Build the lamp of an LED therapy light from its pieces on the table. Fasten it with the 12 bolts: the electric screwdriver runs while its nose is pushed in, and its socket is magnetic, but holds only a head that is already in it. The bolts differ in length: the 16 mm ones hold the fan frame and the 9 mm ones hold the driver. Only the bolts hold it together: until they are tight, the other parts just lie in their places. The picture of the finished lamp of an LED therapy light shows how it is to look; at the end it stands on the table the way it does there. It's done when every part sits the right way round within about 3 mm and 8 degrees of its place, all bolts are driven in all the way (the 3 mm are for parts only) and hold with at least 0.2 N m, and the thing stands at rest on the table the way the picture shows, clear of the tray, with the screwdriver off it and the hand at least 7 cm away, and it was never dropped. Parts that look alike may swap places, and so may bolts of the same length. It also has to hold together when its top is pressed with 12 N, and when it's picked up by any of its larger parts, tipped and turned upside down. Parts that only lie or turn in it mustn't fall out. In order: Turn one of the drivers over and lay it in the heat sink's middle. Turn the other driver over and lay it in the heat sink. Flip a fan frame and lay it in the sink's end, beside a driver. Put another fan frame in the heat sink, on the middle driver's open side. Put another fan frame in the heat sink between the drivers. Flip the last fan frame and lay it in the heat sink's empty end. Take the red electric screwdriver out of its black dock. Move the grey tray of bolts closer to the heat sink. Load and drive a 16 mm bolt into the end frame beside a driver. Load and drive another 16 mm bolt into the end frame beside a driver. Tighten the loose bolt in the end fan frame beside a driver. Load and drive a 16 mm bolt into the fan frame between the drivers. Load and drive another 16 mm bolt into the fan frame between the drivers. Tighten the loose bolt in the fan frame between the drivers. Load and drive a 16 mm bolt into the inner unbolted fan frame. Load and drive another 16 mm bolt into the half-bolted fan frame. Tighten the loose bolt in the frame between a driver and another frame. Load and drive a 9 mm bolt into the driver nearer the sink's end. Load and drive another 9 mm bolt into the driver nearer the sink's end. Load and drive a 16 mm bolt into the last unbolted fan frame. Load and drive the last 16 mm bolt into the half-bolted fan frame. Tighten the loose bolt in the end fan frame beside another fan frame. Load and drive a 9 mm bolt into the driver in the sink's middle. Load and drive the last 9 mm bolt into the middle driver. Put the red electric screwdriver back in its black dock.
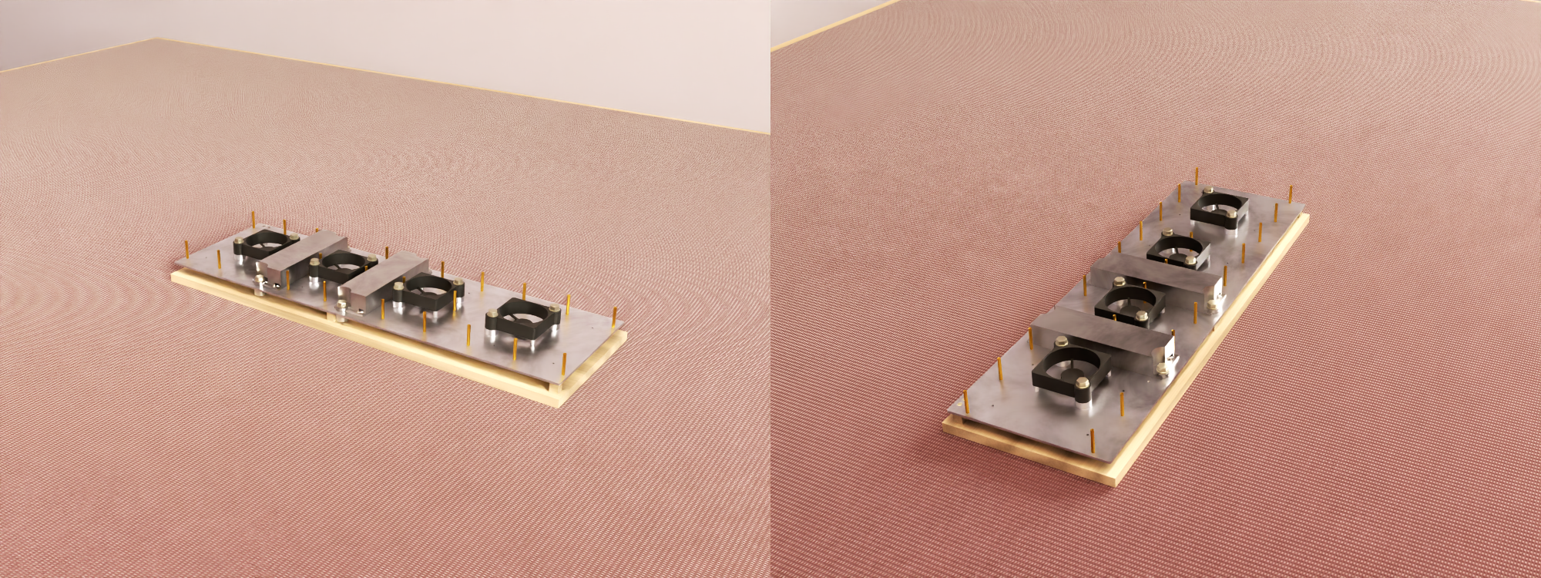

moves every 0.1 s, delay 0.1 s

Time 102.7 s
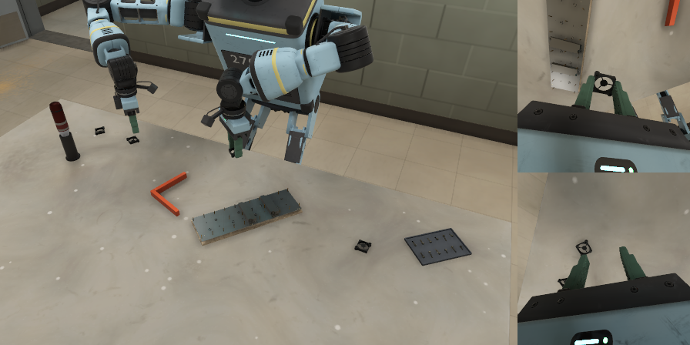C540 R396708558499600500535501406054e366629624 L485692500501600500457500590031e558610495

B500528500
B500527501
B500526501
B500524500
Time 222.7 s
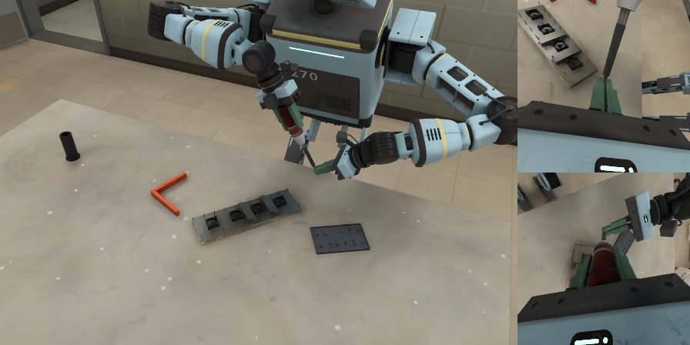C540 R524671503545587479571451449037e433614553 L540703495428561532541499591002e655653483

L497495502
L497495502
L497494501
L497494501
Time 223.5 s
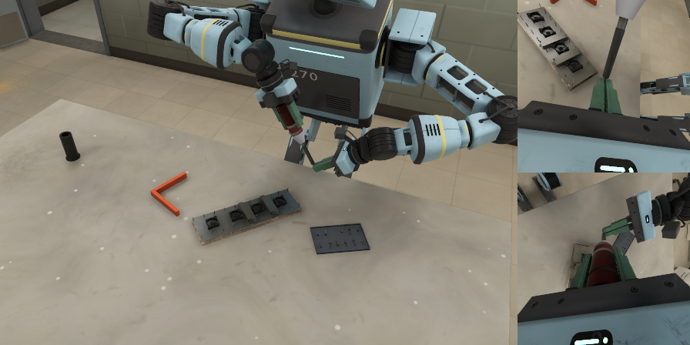C540 R523670503545587479571451449037e432614554 L539701496429562532540499591002e654652483

L497496501
hold
L498498501
L500500501
L500501500
L500502500
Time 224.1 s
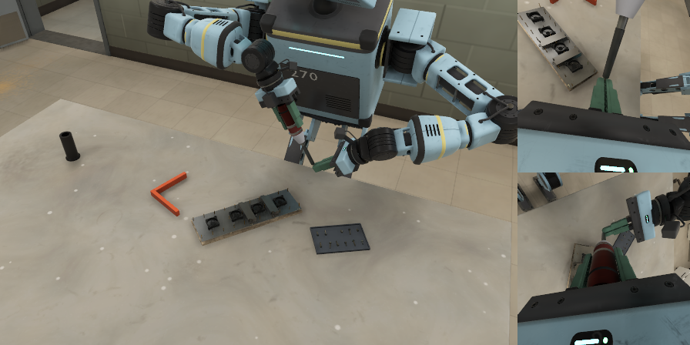C540 R523670503545587479571451449037e432614554 L539702496428562532540499591002e654652483

hold
hold
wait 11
L500500500
L501501500
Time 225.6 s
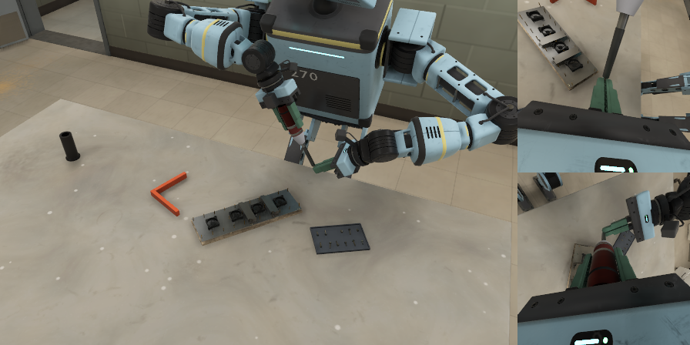C540 R523671503545587479571451449037e432614554 L539702496428562532541499591002e654653483

L502502500
L502503499
L503504500
L503504502
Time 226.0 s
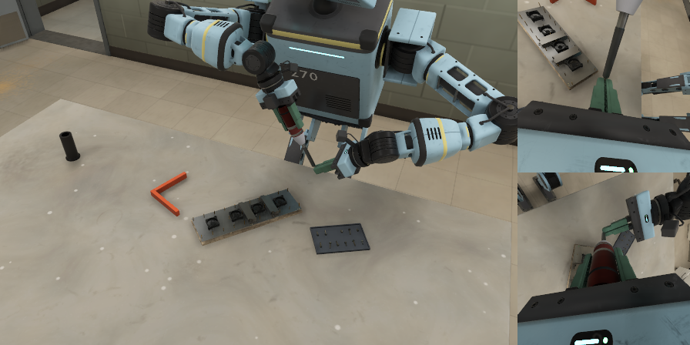C540 R524671503545587479571451449037e433614553 L540703495428561533541499591002e655653484

L503503503
L503501504
L502500504
L501501502
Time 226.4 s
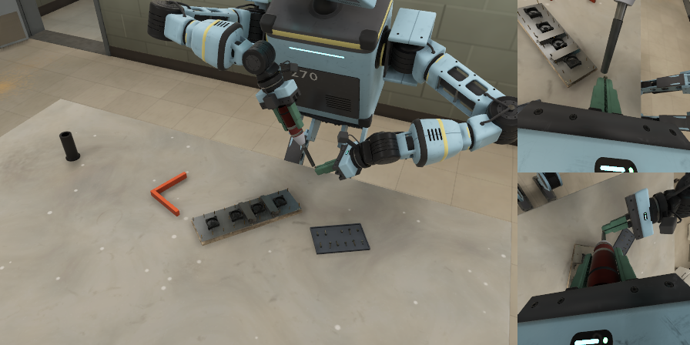C540 R524671503545587479571451449037e433614553 L541704497428561532541499591002e656653484

hold
hold
hold
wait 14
L499500499502500503500
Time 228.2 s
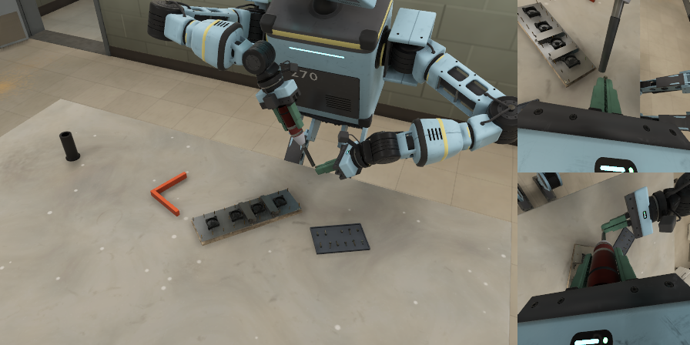C540 R524671503545587479571451449037e433614553 L541705497428561533541499591002e656653484

L497499497503500508500
L497498497504500509500
L497498497503500507500
L497497499502500504500
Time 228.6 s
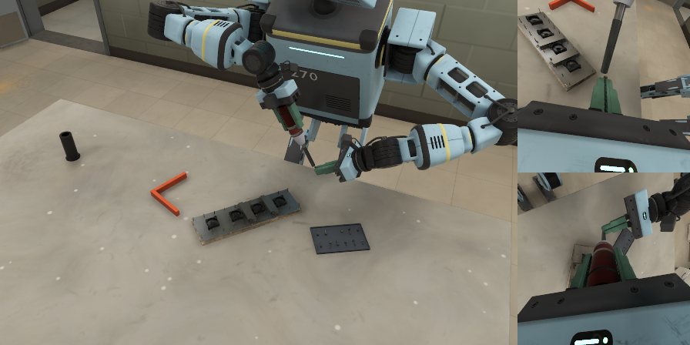C540 R524671503545587479571451449037e433614553 L540704496422552535541499591002e657657486

L498497500501500502500
L498497501
L498497501
L498495501
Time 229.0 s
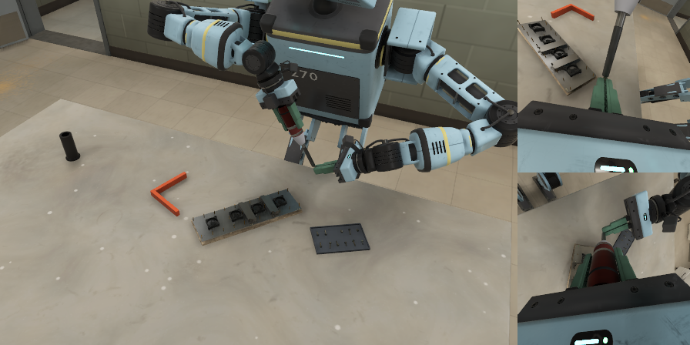C540 R524671503545587479571451449037e433614553 L539703496421550536541499591002e657657486

L497494501
L497494502
L497494502
L496493502
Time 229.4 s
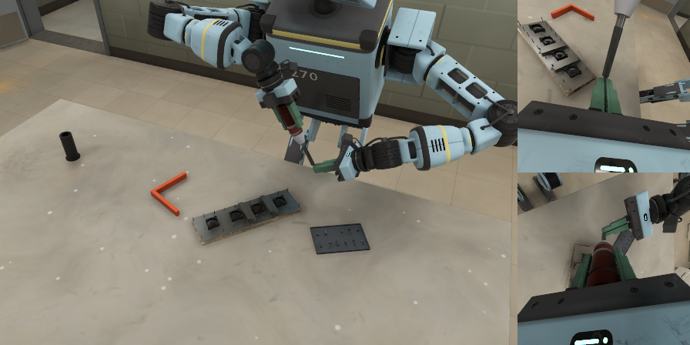C540 R523670503545587479571451449037e432614554 L539702496421550536541499591001e657657486

L496493502
L496494502e498496497
hold
L498496502
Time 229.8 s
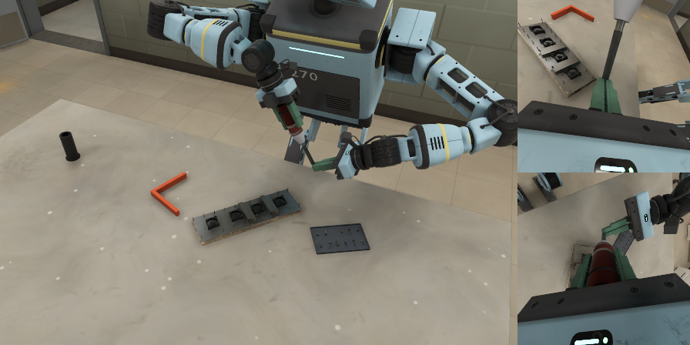C540 R523670503545587479571451449037e432614554 L538701496421551536541499591002e656655485

hold
L500498501
L501501500
L501502499
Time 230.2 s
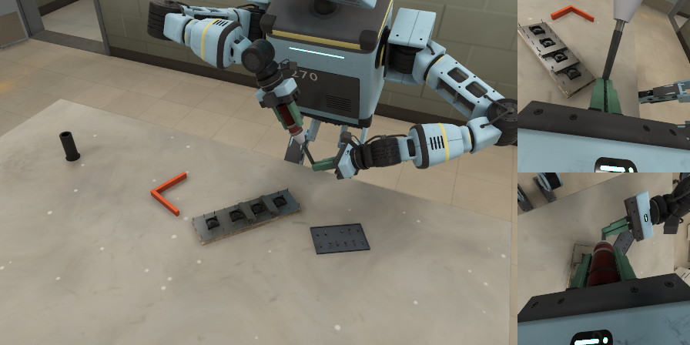C540 R523670503546587479571451450037e432614554 L539701496421551536541499591002e657656485

L501502500
L501502500
hold
hold
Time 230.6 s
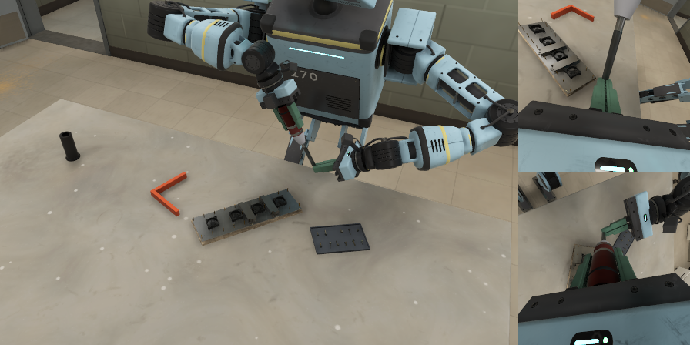C540 R524671503545587479571451449037e432614554 L539702496421550536541499591001e657656486

L500500500
hold
hold
hold
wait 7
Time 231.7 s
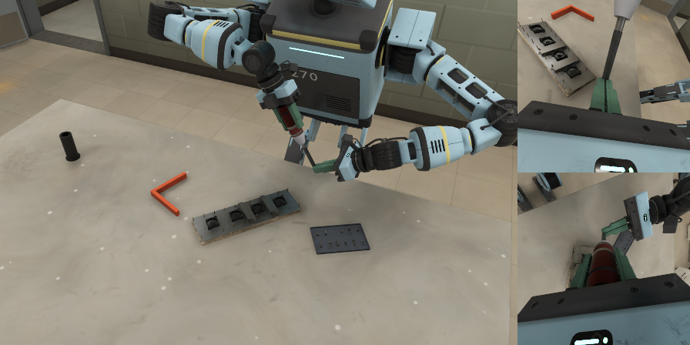C540 R524671503545587479571451449037e432614553 L539702496421550536541499591001e657657486

hold
L500500500500500500514
L500500500500500500510
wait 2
L501500500
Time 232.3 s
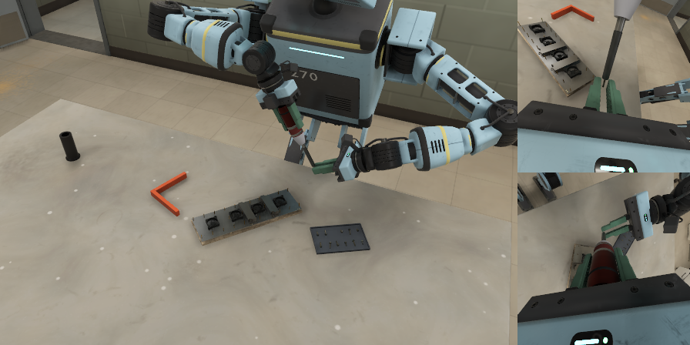C540 R524671503545587479571451449037e433614553 L539702496421550536541499591011e657657486

R497497498500499502500 L505500497500499499500
R494497494501498505500 L508501494500498498500
R491503483503497511500 L498509490499493495500
R488512473505495517500 L483518488498488491500e480490484
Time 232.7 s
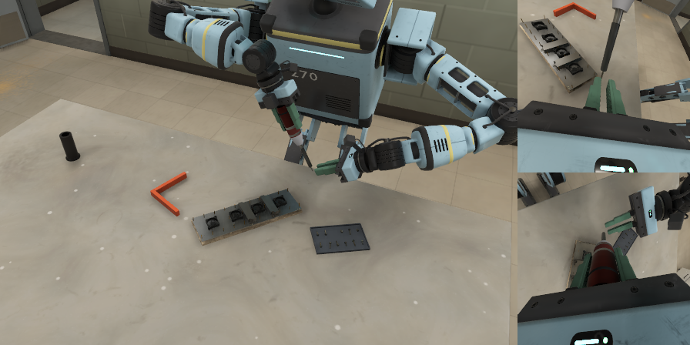C540 R521671499538591482576459450037e436612551 L540704494421553532536498593011e657655486

R488515471506494518500 L477520488497487491500
R489513474505494516500 L479518489497488492500
R489512476505494515500 L481518492498488493500
R490509477505495515500 L482516492498488494500
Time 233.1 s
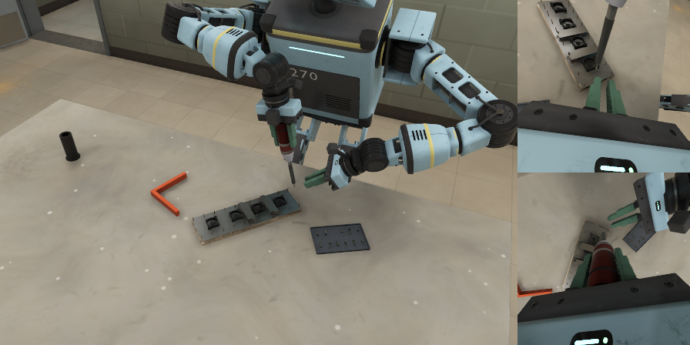C540 R516678488514599493588484455037e449611539 L530712489424563515518499598011e646654478

R490510478505495514500 L482515492498489495500
R493510484503496510500 L486513494498492497500
R496509492501498505500 L491510497499496498500
R498505498 L496505499
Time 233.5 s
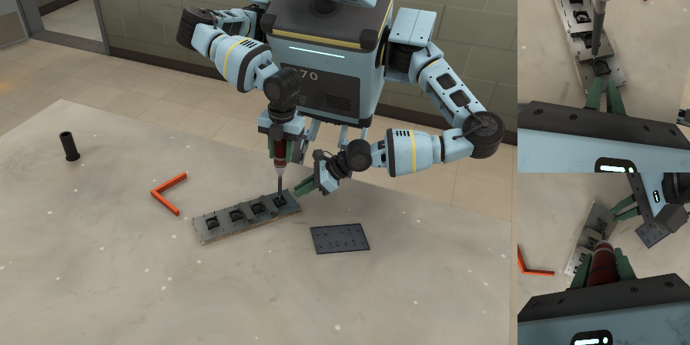C540 R513682481500600499591500460037e458613533 L524718486426568505507500600011e639661478

hold
hold
L500500500
hold
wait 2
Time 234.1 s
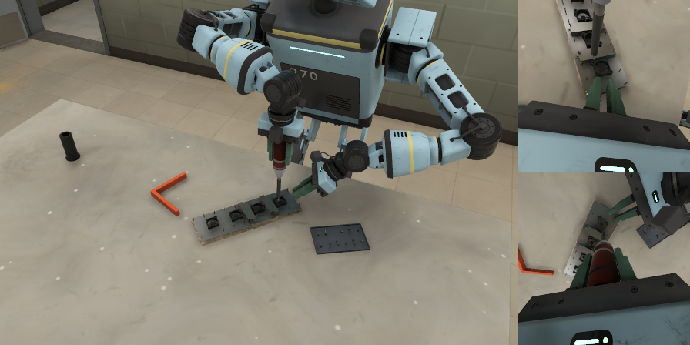C540 R513683481500600499591500460037e457613533 L524718486427568505507500600011e639661477

R500499500501500501500
hold
R501499500500500500500
hold
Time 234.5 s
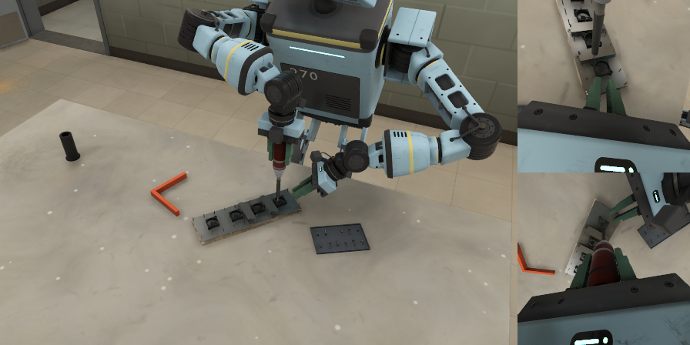C540 R513683481499600499591501460037e458613533 L524718486427568505507500600011e639661477

hold
hold
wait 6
R500499500 L500501500500499500489
R500502500 L498505500
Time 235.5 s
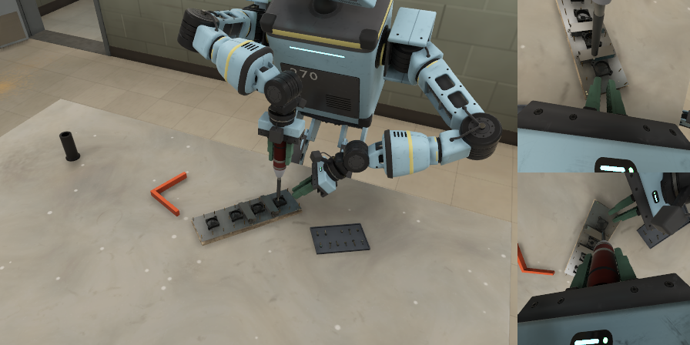C540 R513683481499600499591501460037e458613533 L524718486427568505507500600009e639661478

R500505500 L497508500500500501500
R500505500 L498509500
R500502500 L500510500
R500501500 L500509500
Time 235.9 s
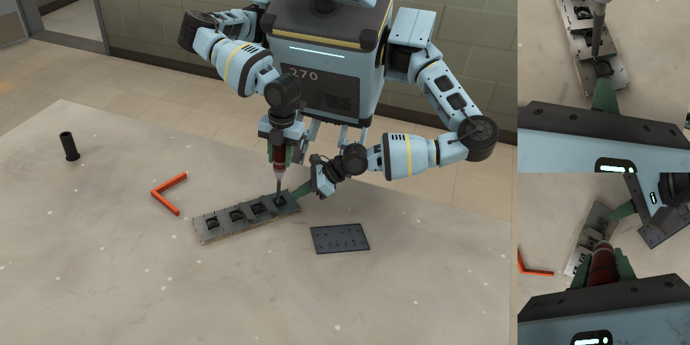C540 R513685481499600499591501460037e458614533 L523722486426567505506500600000e638664478

L500507500
L500504500
hold
hold
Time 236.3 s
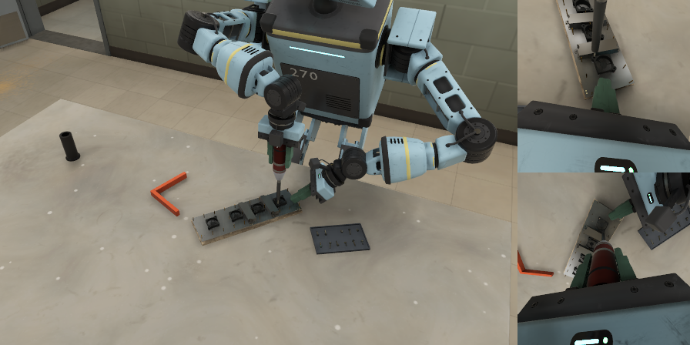C540 R513685481499600499591501460037e458615533 L523724486426567504506500600000e638665478

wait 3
L500502500
L500504500
L500504500
L500504500
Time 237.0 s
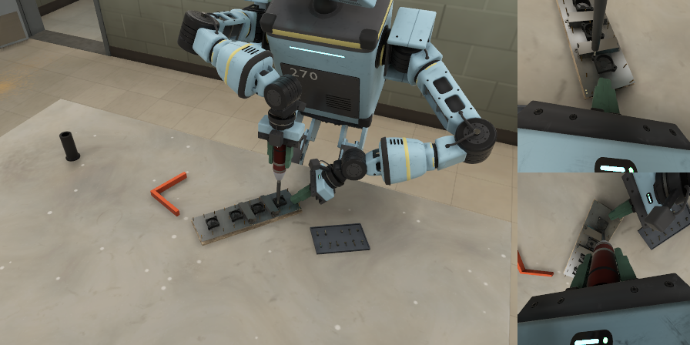C540 R513685481499600499591501460037e458615533 L523725486426567504506500600000e638666479

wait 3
R500499500
hold
hold
R500499500 Le505520510
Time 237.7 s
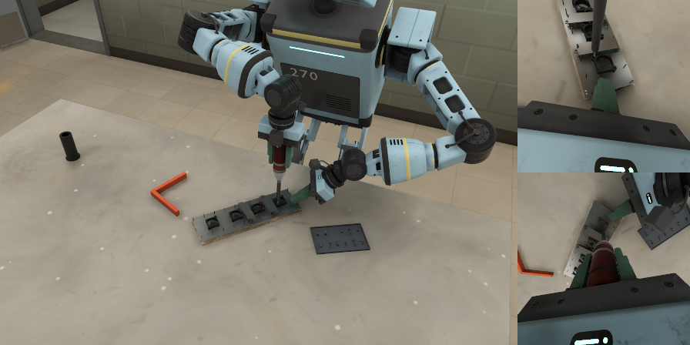C540 R513685481499600499591501460037e458615533 L523725486425566504506500600000e638666479

Re502496501
Le501508504
Re501498500
hold
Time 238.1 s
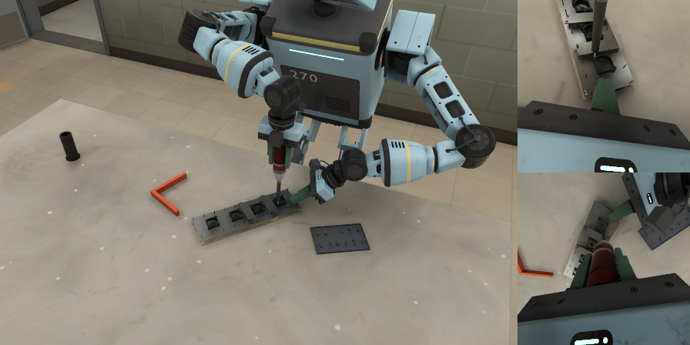C540 R513685481499600499592501460037e458613533 L523725486426567504506500600000e639671481

hold
hold
L501503500
hold
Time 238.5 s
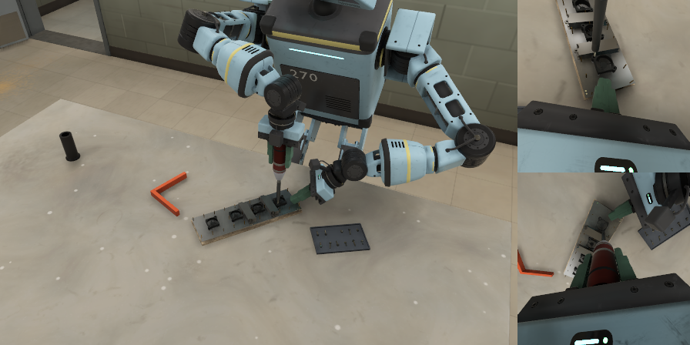C540 R513685481499600499591501460037e458614533 L523725486425566504506500600000e639671481

hold
hold
hold
L501504500
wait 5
R500499500
hold
R500500500
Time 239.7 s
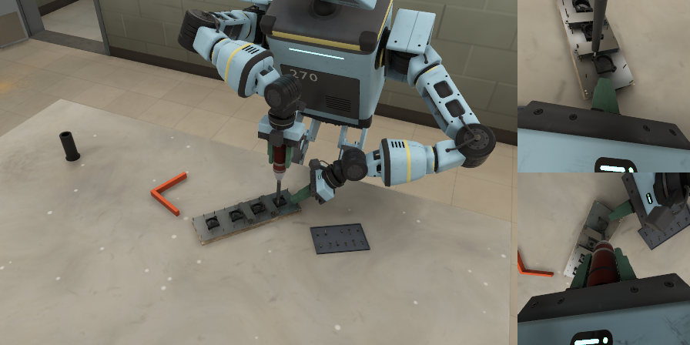C540 R513686481499600499591501460037e458614533 L523725486425566504506500600000e639671481

R500501500
R500502500
R500503500
R500503500
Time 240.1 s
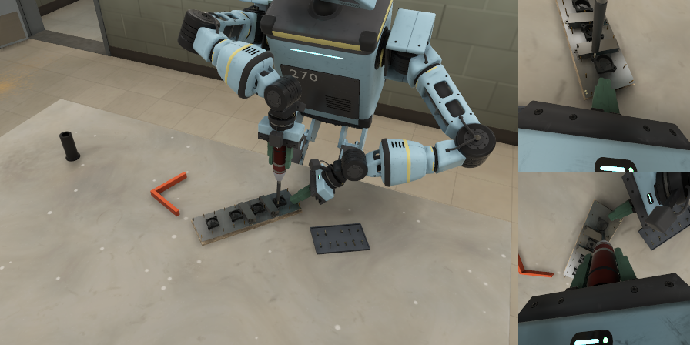C540 R513687481499600499591501460037e458614533 L523725486425566504506500600000e639671481

R500503500
hold
R500499500
hold
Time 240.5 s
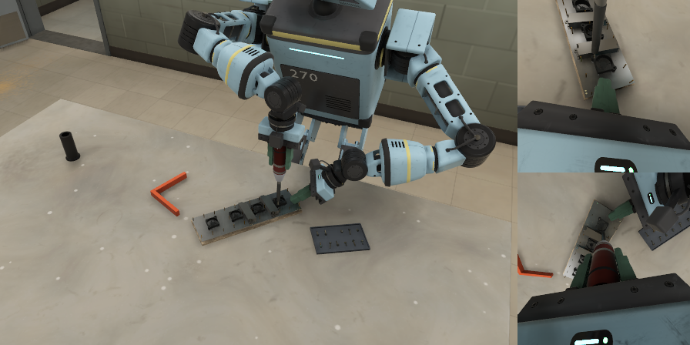C540 R513687481499600499591501460037e458615533 L523725486425566504506501600000e639671481

hold
hold
hold
hold
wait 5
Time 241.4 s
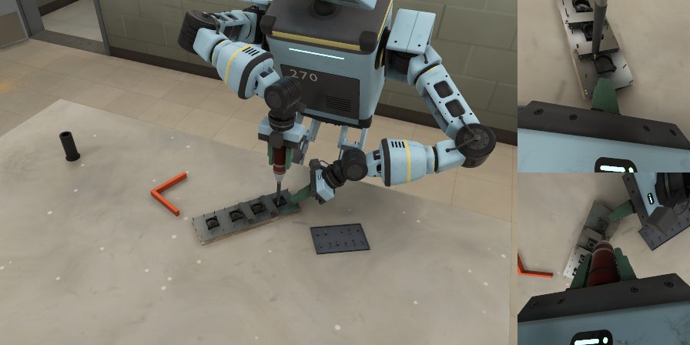C540 R513687481499600499591501460037e458615533 L523725486425566504506500600000e639671481

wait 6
R500498499
R499496499
hold
hold
R500500499
